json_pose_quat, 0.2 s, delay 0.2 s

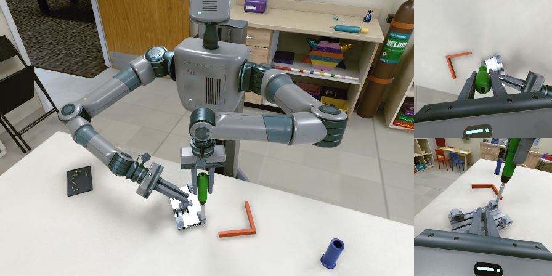R 527 71 61, -11 88 -46, 99 12 0, 10. L 569 161 190, 0 -1 -100, 43 -90 1, 36. Base. Camera 1135 379 889, -73 -27 -63, -35 94 1
{"right": {"position": [0.527, 0.071, 0.061], "rotation": [0.389, -0.566, -0.639, -0.346], "gripper": 0.010}, "left": {"position": [0.569, 0.161, 0.190], "rotation": [0.003, 0.976, 0.219, -0.002], "gripper": 0.036}, "base": [0.000, 0.000, 0.000]}

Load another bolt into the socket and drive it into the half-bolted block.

{"right": {"position": [0.526, 0.070, 0.056], "rotation": [0.387, -0.569, -0.641, -0.341]}, "left": {"position": [0.569, 0.160, 0.224], "rotation": [0.003, 0.976, 0.219, 0.000], "gripper": 0.026}}
